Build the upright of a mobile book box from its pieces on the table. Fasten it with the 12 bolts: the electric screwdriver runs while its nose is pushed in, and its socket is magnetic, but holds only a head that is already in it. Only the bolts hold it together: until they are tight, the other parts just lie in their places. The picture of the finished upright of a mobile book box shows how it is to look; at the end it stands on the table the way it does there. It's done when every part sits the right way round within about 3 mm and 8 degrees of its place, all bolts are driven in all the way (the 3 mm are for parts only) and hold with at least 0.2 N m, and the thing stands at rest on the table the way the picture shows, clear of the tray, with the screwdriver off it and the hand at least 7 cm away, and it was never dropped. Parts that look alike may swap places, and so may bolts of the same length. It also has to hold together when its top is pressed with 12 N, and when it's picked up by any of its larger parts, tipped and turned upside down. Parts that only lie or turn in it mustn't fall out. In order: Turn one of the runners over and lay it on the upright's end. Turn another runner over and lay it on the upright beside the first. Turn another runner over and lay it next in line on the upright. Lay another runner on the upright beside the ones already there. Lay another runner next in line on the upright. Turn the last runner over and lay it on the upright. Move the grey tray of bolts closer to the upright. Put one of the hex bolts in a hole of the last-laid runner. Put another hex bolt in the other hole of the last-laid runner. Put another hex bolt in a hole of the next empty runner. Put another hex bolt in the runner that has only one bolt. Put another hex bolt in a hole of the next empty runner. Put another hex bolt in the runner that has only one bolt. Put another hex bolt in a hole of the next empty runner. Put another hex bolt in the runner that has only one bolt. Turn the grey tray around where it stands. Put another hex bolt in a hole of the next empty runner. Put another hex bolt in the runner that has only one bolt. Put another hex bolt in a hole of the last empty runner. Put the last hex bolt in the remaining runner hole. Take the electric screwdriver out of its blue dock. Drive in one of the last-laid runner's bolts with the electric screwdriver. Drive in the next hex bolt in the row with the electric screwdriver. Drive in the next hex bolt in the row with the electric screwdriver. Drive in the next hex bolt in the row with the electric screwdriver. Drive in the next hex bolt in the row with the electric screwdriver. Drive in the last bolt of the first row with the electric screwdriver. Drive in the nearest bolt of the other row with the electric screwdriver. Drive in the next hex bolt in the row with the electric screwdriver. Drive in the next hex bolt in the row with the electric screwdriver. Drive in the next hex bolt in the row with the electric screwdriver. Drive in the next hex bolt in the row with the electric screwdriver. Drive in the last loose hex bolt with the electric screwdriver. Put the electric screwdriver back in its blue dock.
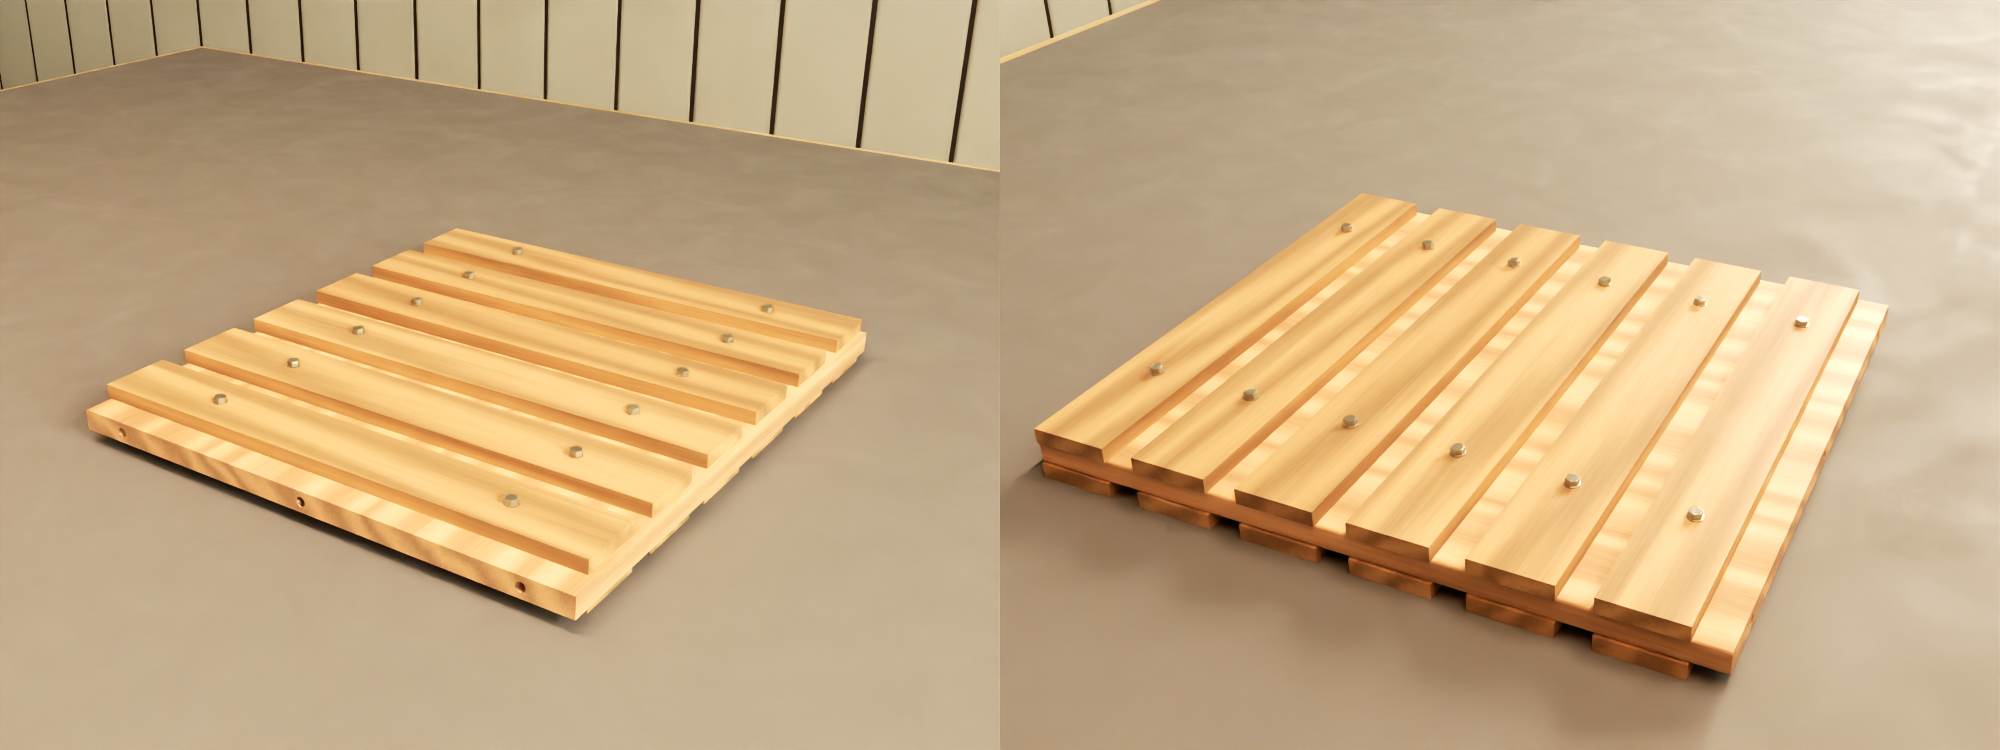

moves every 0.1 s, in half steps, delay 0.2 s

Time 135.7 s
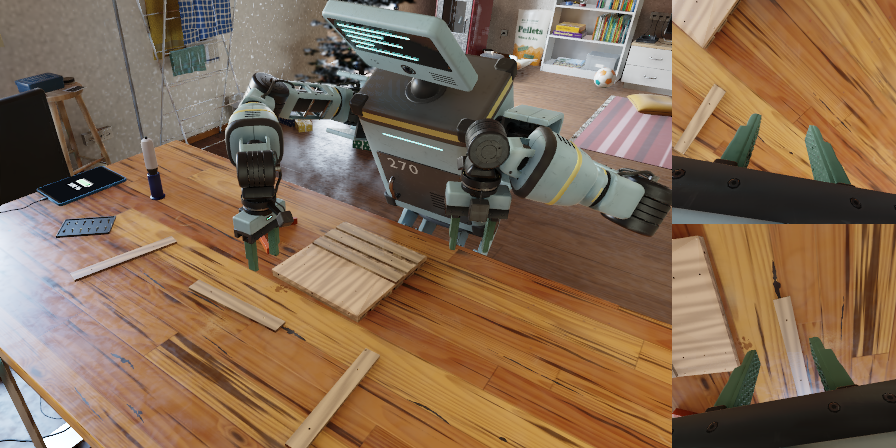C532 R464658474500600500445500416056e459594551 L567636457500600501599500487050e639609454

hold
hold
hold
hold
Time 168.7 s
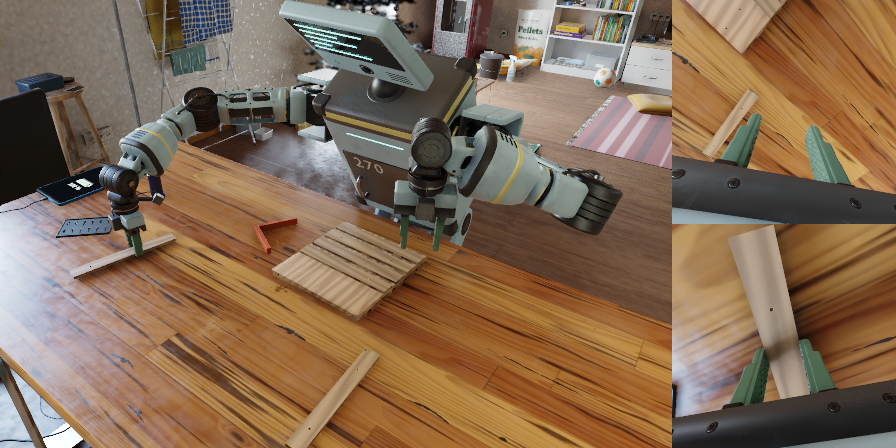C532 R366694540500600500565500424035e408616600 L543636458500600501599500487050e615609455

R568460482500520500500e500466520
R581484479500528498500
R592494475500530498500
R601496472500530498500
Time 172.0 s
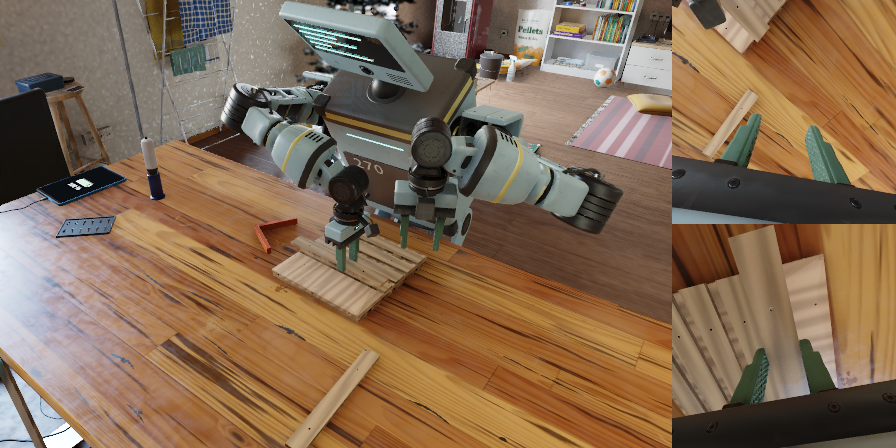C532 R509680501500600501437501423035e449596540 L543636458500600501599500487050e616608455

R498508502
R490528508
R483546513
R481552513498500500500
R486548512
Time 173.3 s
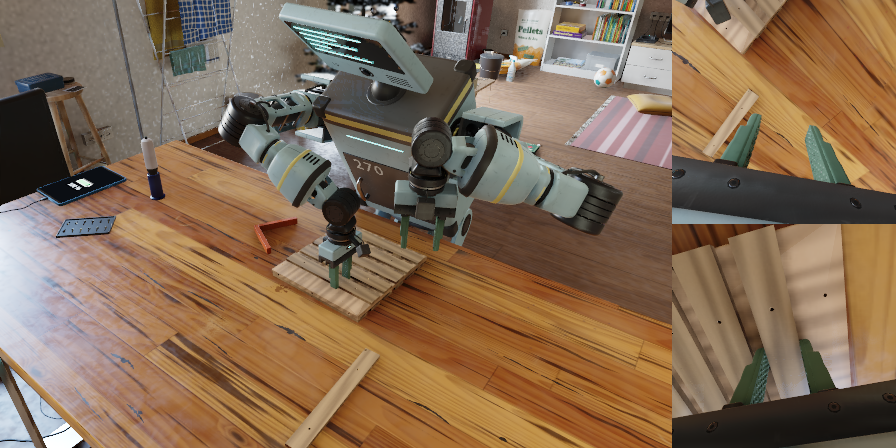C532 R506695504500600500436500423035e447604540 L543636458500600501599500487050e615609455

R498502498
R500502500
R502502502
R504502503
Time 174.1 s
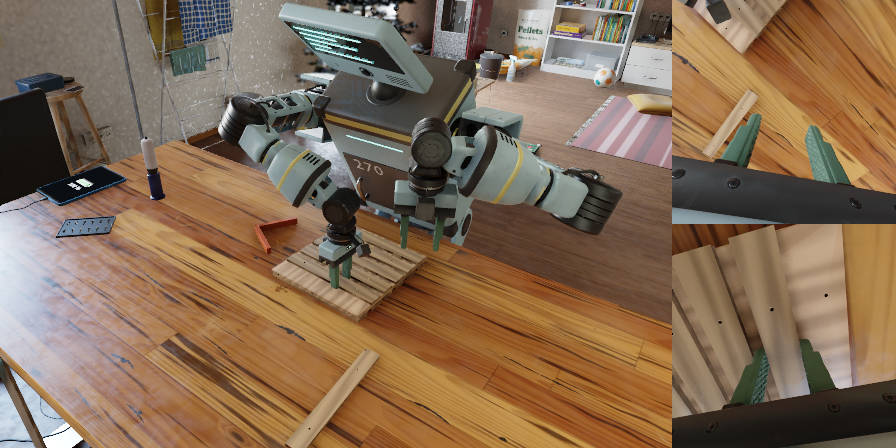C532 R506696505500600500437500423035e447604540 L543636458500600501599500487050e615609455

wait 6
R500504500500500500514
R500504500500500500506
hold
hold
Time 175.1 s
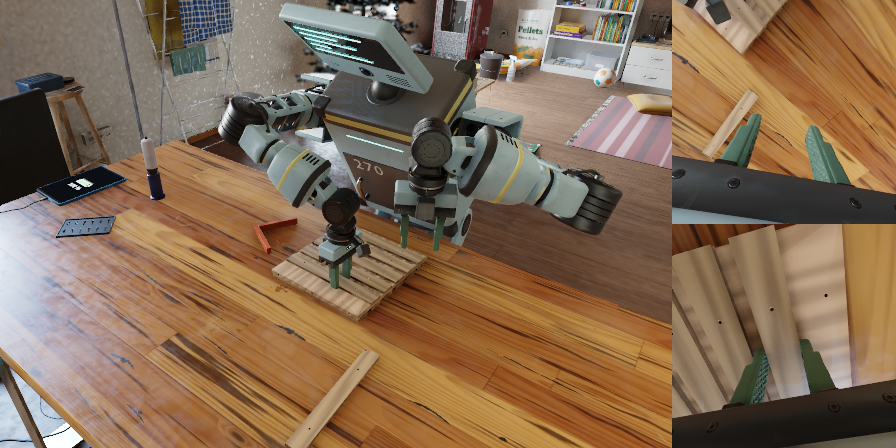C532 R506696505500600500437500423046e447604540 L543636458500600501599500487050e615609455

hold
hold
hold
hold
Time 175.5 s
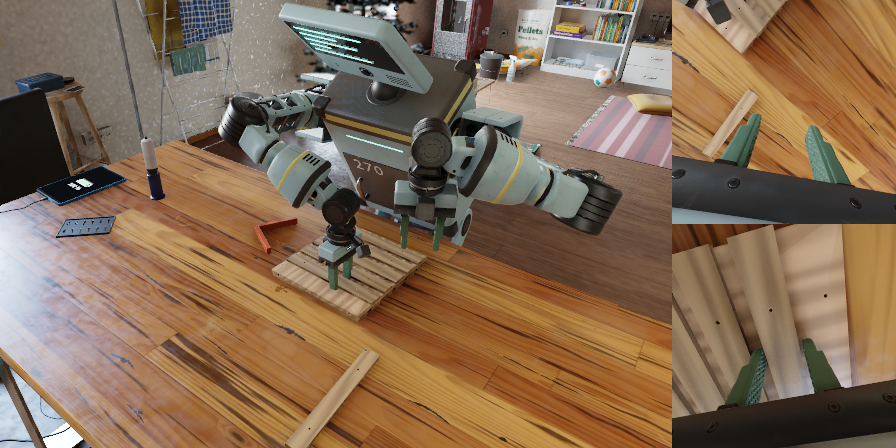C532 R506696504500600500437500423042e447604540 L543636458500600501599500487050e615609455

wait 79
R500496500
R498476500
R494450499500500500514
R479434494500498500500
R463432491500494500500
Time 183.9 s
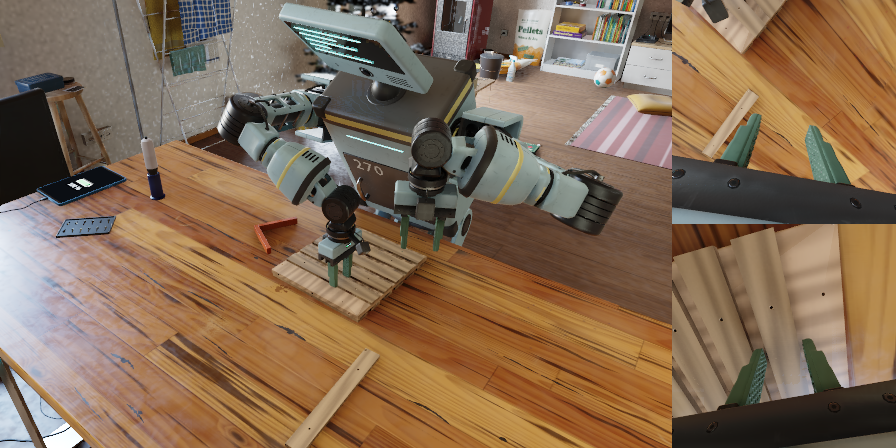C532 R505691504500600500437500423042e446601541 L543636458500600501599500487050e615609455

R455450491500482500500
R451472491500468500500
R437480488500464500500
R425478486500464500500
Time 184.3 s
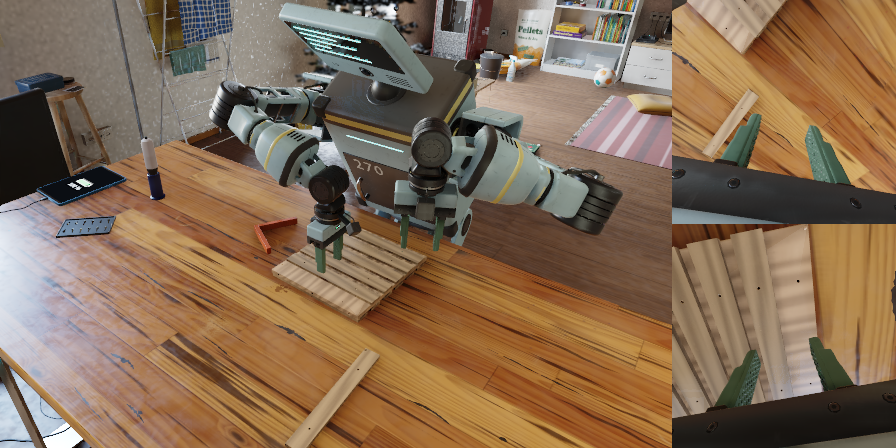C532 R496680503500600500448500415055e439597547 L543636458500600501599500487050e615609455

R421476487500462500500e465496536
R421476487500462500500
R419478485500464502500
R421478485500464502500
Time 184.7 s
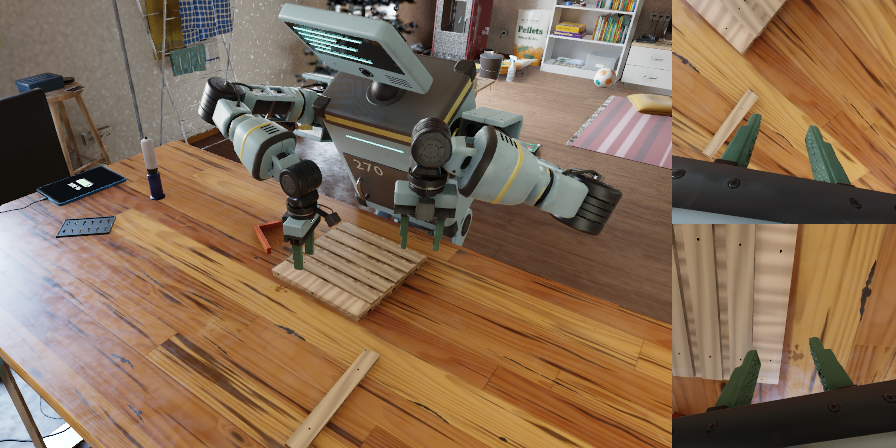C532 R479674500501600500474500404055e431596556 L543636458500600501599500487050e615609455

R419478485502462500500
R419476485500462500500
R419478485500464500500
R417478484500464502500
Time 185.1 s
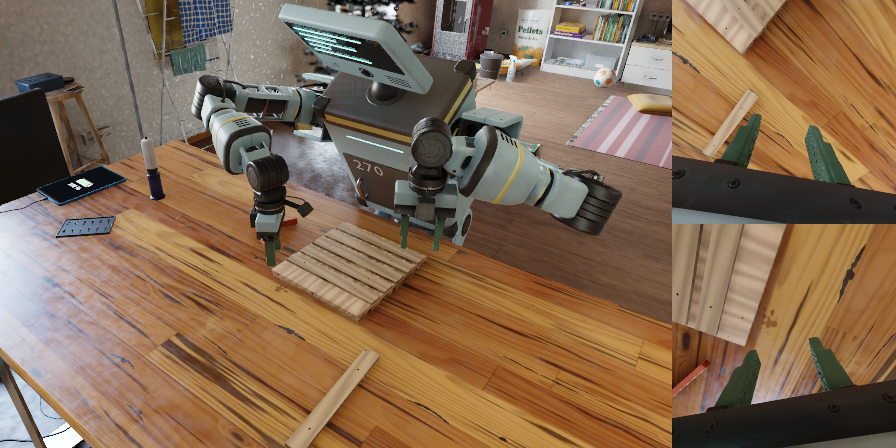C532 R462670496501600500501500400055e425598562 L543636458500600501599500487050e615609455

R417478484500462502500e489500516
R417478484500462500500
R417476484500462500500
R419478485500464502500
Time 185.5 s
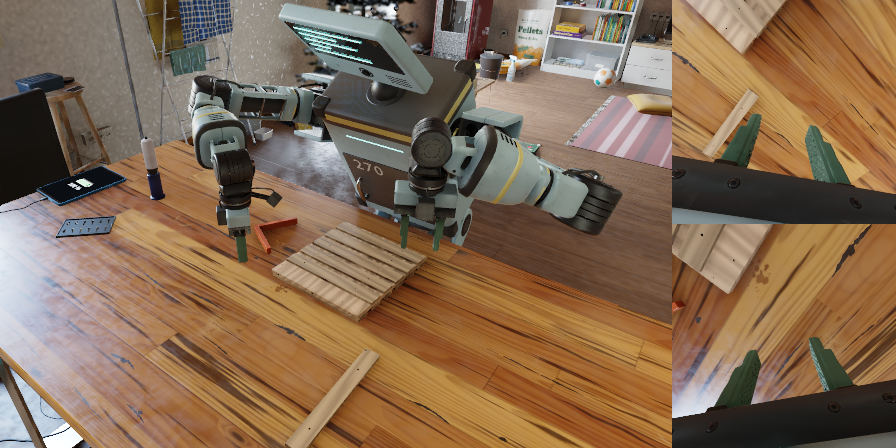C532 R444664493501600500528500404055e422599566 L543636458500600501599500487050e615609455

R423476486500464502500
R427478486500466502500
R443484489500474500500
R461490493500482500500
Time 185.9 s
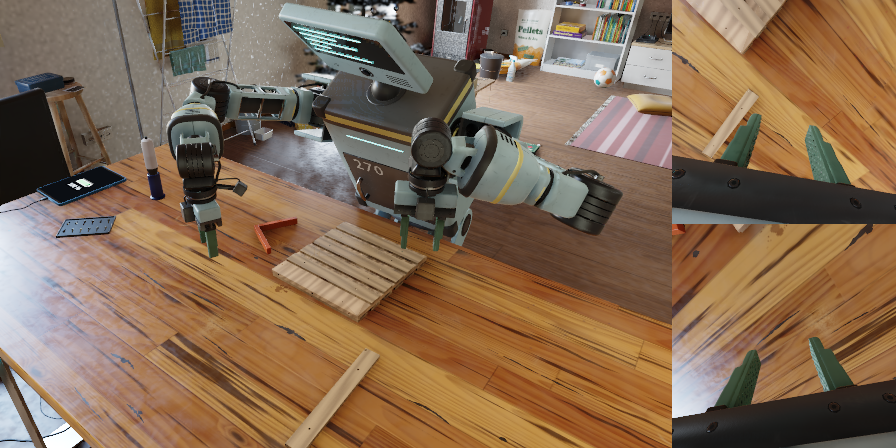C532 R427659490500600500553500415055e421600567 L543636458500600501599500487050e615609455

R480494496500490502500
hold
hold
hold
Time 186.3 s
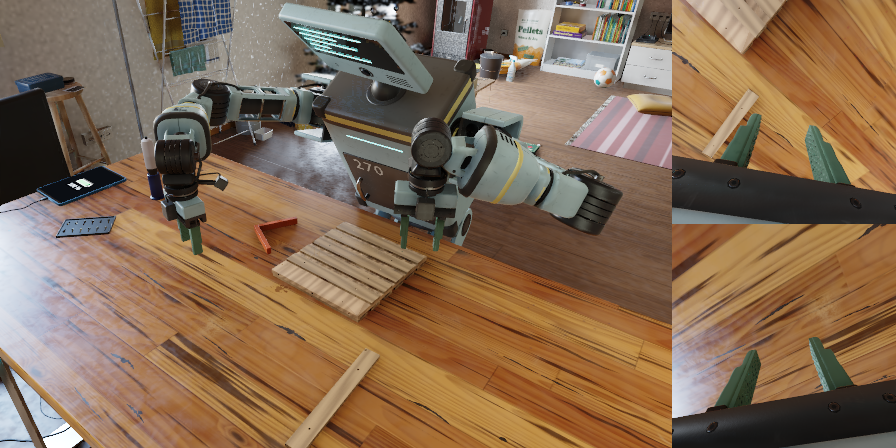C532 R422658489500600500560500420055e422601566 L543636458500600501599500487050e615609455

hold
B499502502
B498507506
B496513512
B494518517
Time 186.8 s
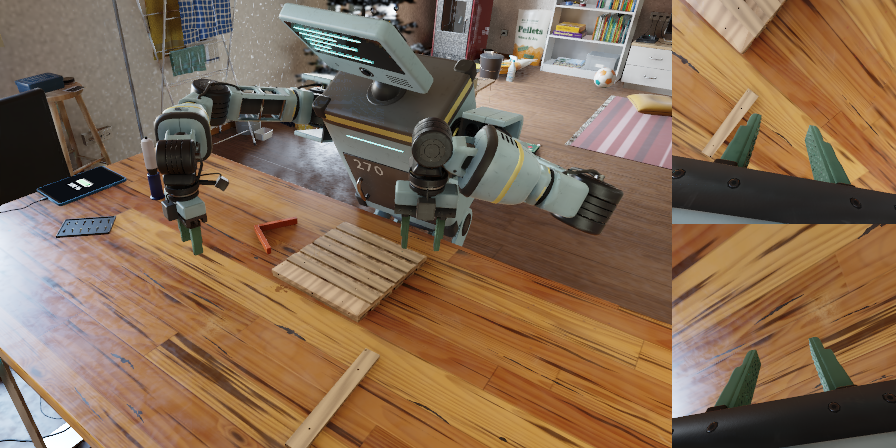C532 R424658487500600500561500421055e423601565 L546636458500600501599500489050e617609455

B492522521
B491526524
R500500500 B490529527
B489532530
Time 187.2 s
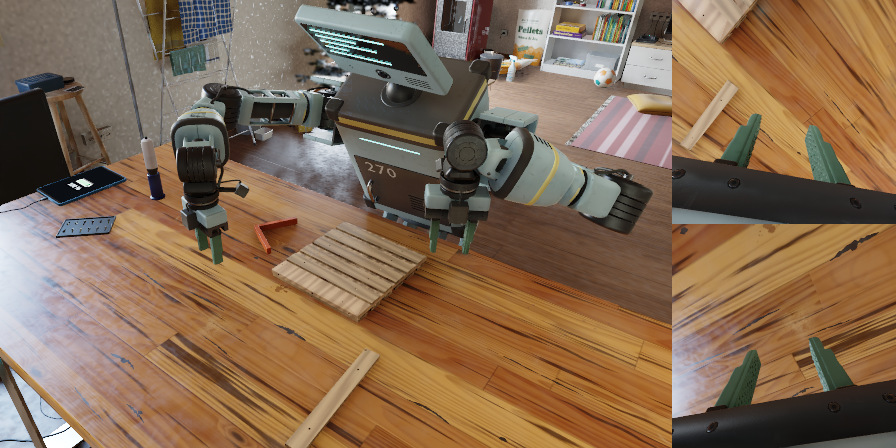C532 R439658477500600500565500424055e434601554 L562636455500600501600500494050e635609456

B488535532
B487536534
B487536534
B487536534
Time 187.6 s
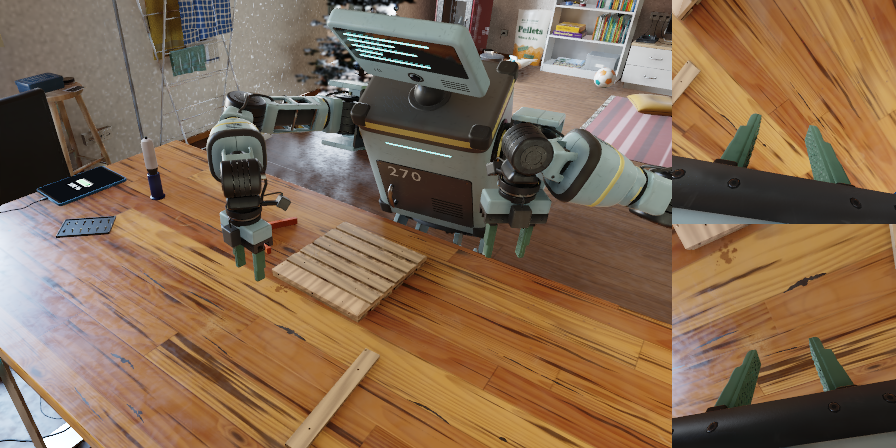C532 R465658462500600500572500431055e453601538 L590636452500600501600500504050e662609460

B488535533
B489533531
B489530529
B490527525
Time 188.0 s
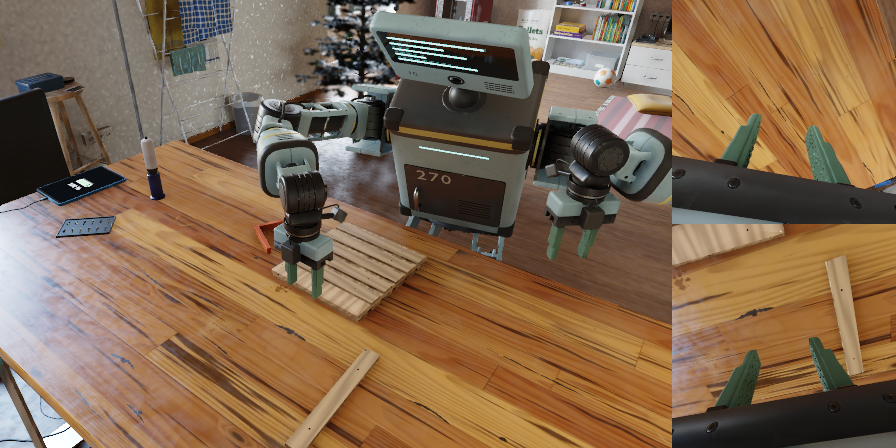C532 R494658449500600500579500438055e474601524 L619636452500600501599500514050e690609467

B492523522
B494518518
B496514513
B497509508
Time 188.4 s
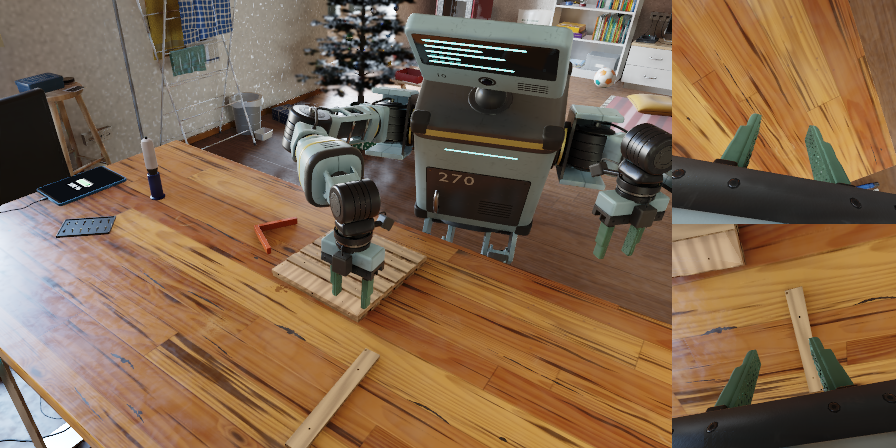C532 R515658442499600500583501444055e488601515 L640636454500600501598500521050e708609474

hold
hold
hold
hold
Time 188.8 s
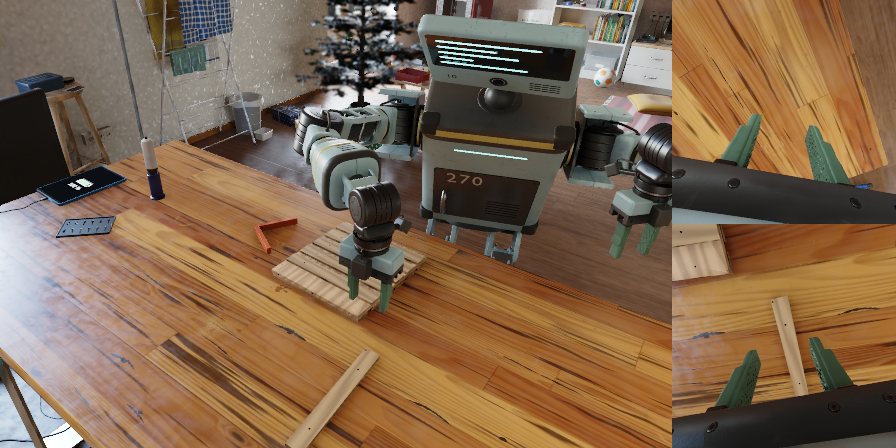C532 R518658442500600500584500445055e492601514 L643636454500600501598500522050e712609475

hold
hold
hold
hold
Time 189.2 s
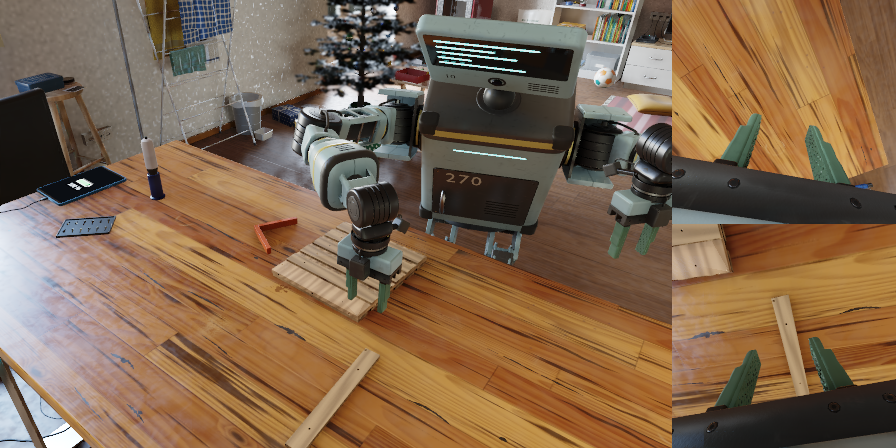C532 R518658441500600500584500445055e492601514 L643636454500600501598500522050e711609475

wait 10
R497510495
R492528488
R484550477
R478564467
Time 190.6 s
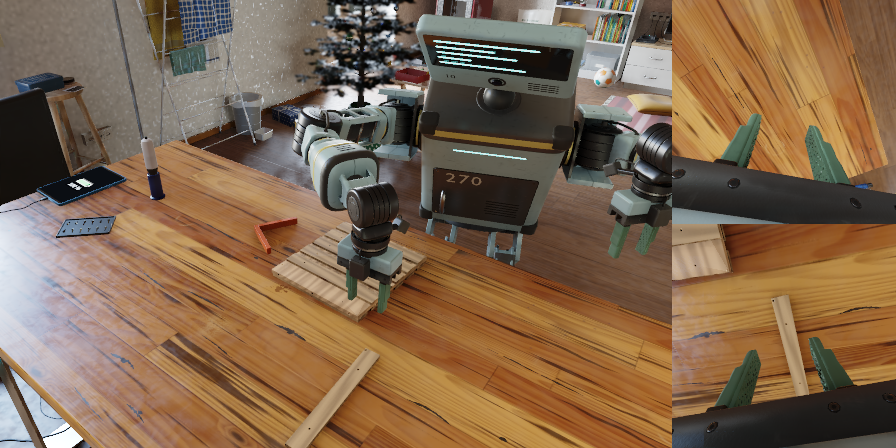C532 R517660441500600500583500445055e492602513 L643636454500600501598500522050e711609475

R476574463
R474580463
R476578465
R479574470
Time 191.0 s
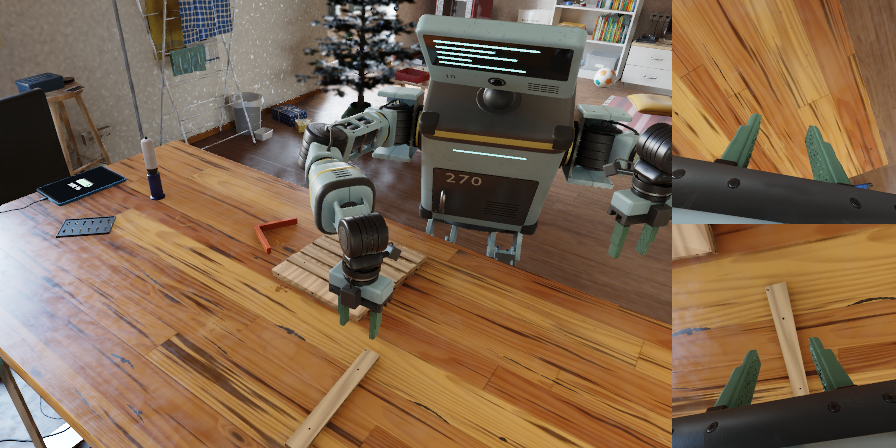C532 R513674434500600501584500445055e498612508 L643636454500600501598500522050e711609475

R484564477
R488556486
R493548493
R497544495
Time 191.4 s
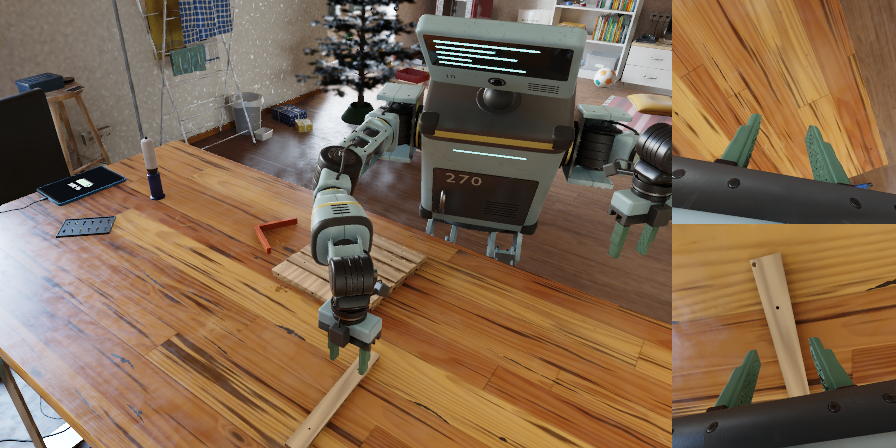C532 R508691428500600500583500445055e505622503 L643636454500600501598500522050e711609475

R496536497
R500526498
R500516500
R500510500
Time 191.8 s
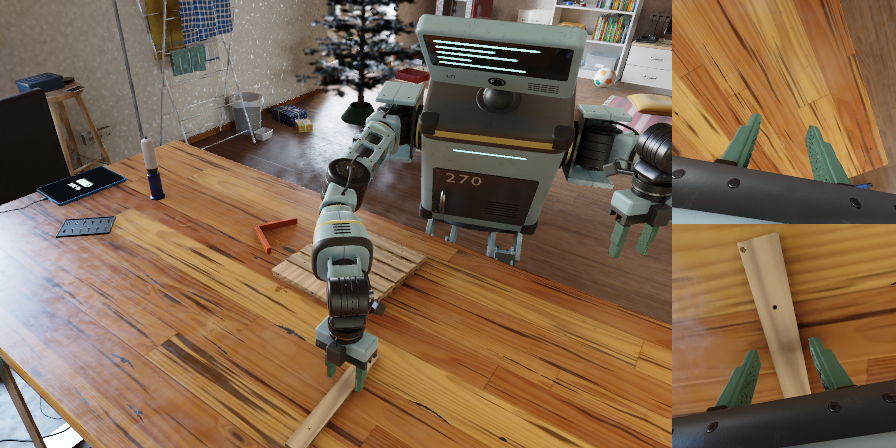C532 R508698427500600500584500445055e508627502 L643636454500600501598500522050e711609475

R500506500
R500504500
hold
hold
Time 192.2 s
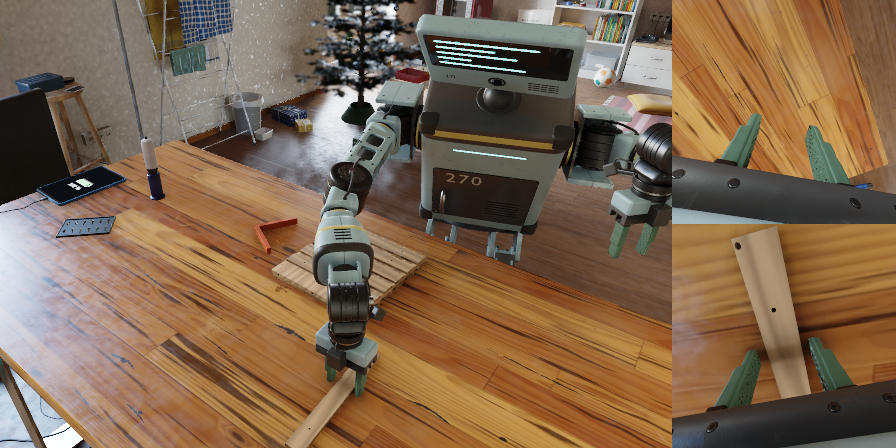C532 R508700427500600500584500445055e509628502 L643636454500600501598500522050e711609475

hold
hold
R500500500500500500460
R500500500500500500460
R500500500500500500460
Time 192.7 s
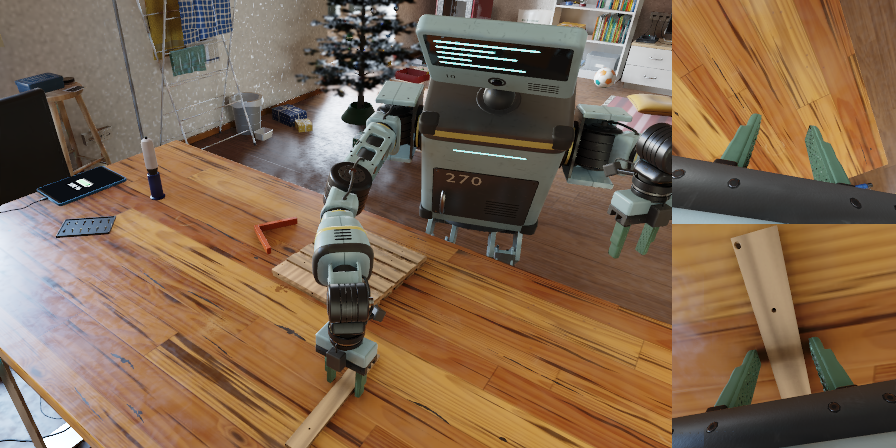C532 R508700427500600500584500445046e508628502 L643636454500600501598500522050e711609475

R500500500500500498490
R500500500500500498490
R500500500500500500490
hold
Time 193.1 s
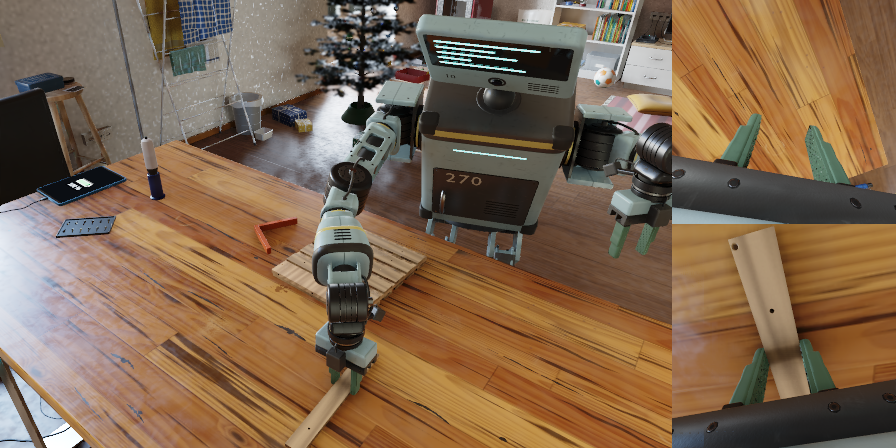C532 R508700427500600500583500445035e509629502 L643636454500600501598500522050e711609475

hold
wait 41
R500492500 L498498500502502502506
R500472498 L494496499502506509500e509492508
R504446501 L490494498503510515500
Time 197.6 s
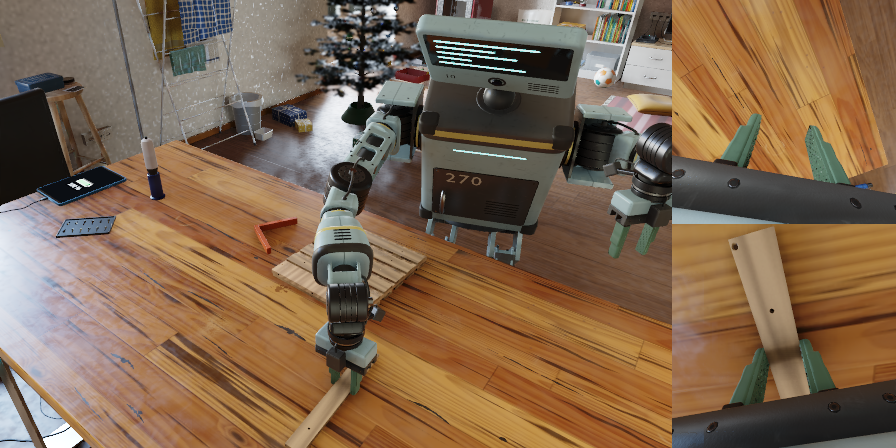C532 R508699427500600500584500445035e508628502 L642636454499600501598501521056e711609475

R511422506 L488490498504514523500
R520418514499498496500 L486490499507518528500
R530430516498494489500 L482486499507520530500e519506516
R538452515495492483500 L482488497504520531500
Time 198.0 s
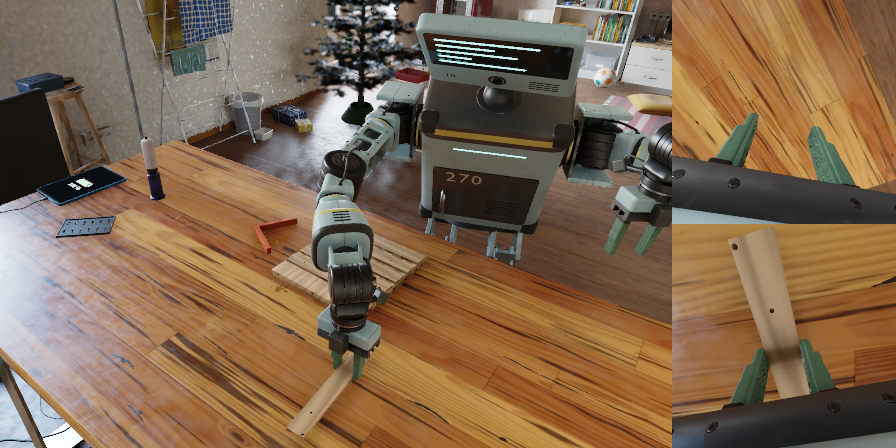C532 R510685428501600499584499446035e503619505 L640634454484599505598515511056e715609478

R544462514490488476500 L482486497502520531500
R549470519489484470500 L482488497502518531500
R556460525487484469500 L480482498502518533500
R564460528487484471500 L482484499500518533500
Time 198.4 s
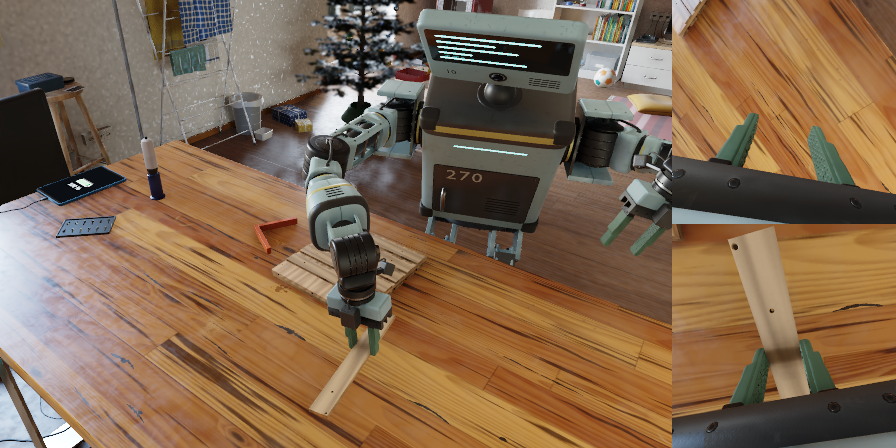C532 R519676432518598494587481454035e494614510 L636631453463592512593538498056e718611481

R568456529485484471500 L484484497498518532500e512522510
R568458529485484471500 L484484497498516532500
R566458529483484470500 L484484497498516534500
R566456529483484470500 L484484497498514534500
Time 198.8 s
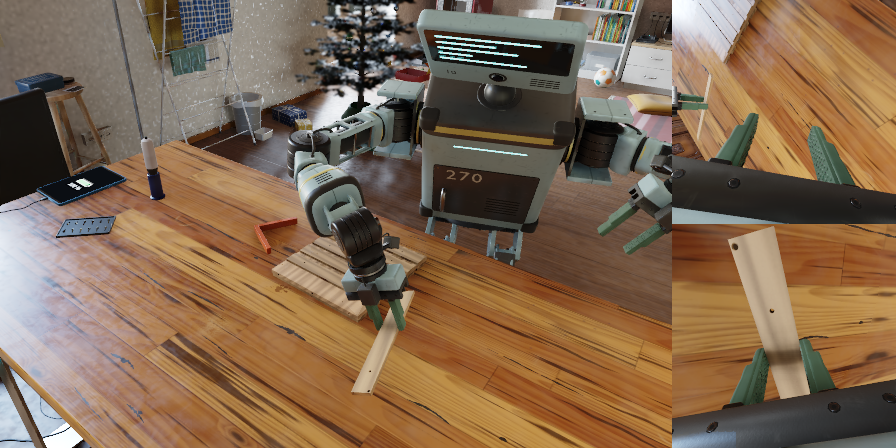C532 R534667438539591487585459467035e485615518 L632628452444581518580559486056e721616483

R565456531483486470500e473508525 L484484497496514534500
R565456531483488472500 L484484497494514533500e510516510
R564454530481488472500 L486484499494512533500
R564450528479486472500 L486482497494512533500
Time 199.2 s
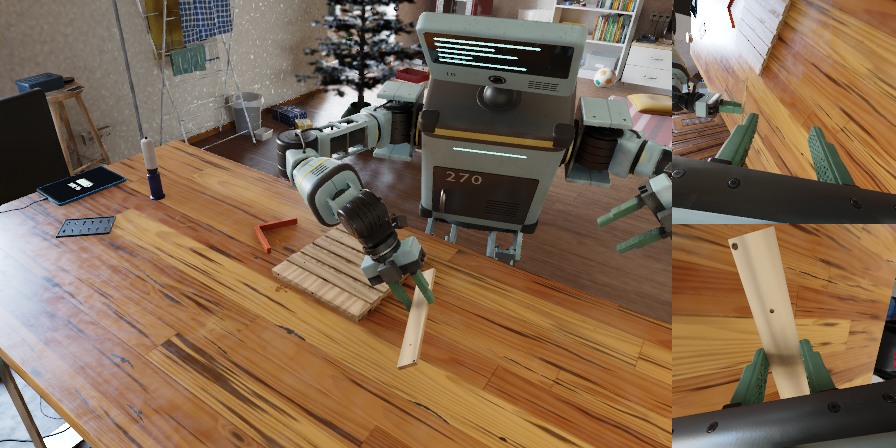C532 R548658445559579482577438482035e479617523 L629624452427565522560576476056e723620485

R564460530479488472500 L484488497494512533500
R564454528479490472500 L484484497493510535500
R562452528479490474500 L486484499491508535500
R562452530477490473500 L488484500491508535500
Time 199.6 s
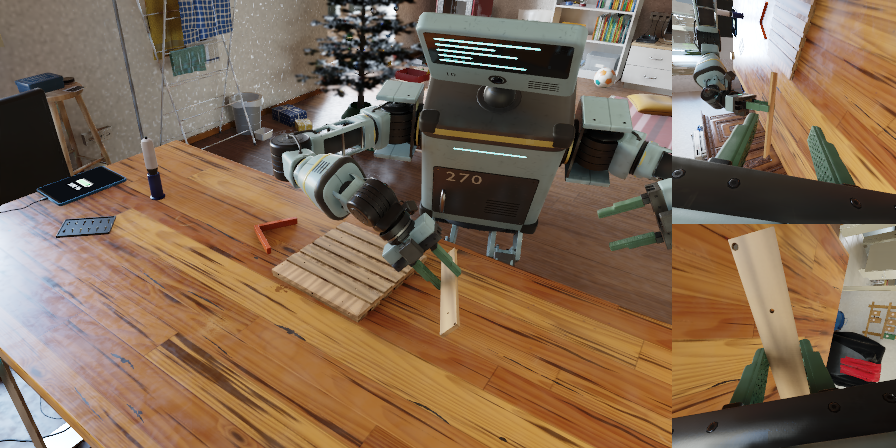C532 R562647451576561476563422500035e476621527 L625621451415545526536587467056e725623487

R562454530477492473500 L488486500491506535500
R562454530477492473500 L486486499491506535500
R564452530477492473500 L488486500489504535500
R561452532475494473500e505522497 L488486498489504535500
